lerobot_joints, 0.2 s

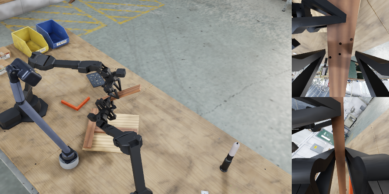R joints 74 23 100 -123 50 10, 348 51 214, 83 56 -1, 31 -48 -82, 15. L joints 54 16 68 2 60 -2, 382 14 258, 31 -48 -82, 83 56 -1, 62. Camera -453 -778 1339, 59 43 -69, 66 -74 10
{"right_j1.pos": 73.8, "right_j2.pos": 23.2, "right_j3.pos": 99.9, "right_j4.pos": -122.7, "right_j5.pos": 49.7, "right_j6.pos": 10.1, "right_grip.pos": 22, "left_j1.pos": 54.2, "left_j2.pos": 16.5, "left_j3.pos": 68.4, "left_j4.pos": 1.8, "left_j5.pos": 60.2, "left_j6.pos": -2.1, "left_grip.pos": 94}

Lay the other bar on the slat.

{"right_j1.pos": 73.8, "right_j2.pos": 23.2, "right_j3.pos": 99.9, "right_j4.pos": -122.7, "right_j5.pos": 49.7, "right_j6.pos": 10.1, "right_grip.pos": 7, "left_j1.pos": 54.3, "left_j2.pos": 16.5, "left_j3.pos": 68.4, "left_j4.pos": 1.8, "left_j5.pos": 60.1, "left_j6.pos": -2.1, "left_grip.pos": 66}
